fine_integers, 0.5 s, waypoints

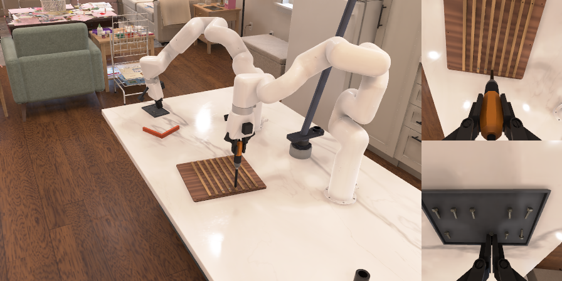R 416 -733 791, -23 -2 -97, 16 -99 -2, 2. L 417 121 964, 2 -1 -100, -100 0 -2, 27. Camera 1141 1253 1740, -41 -77 -49, -89 46 2
41616,-73313,79058,-31087,-2513,3567,185,41654,12080,96420,-22100,22164,-347,2676

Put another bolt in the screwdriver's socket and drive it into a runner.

41598,-73307,79090,-31076,-2506,3600,0,41380,12262,95774,-22227,22181,-129,114
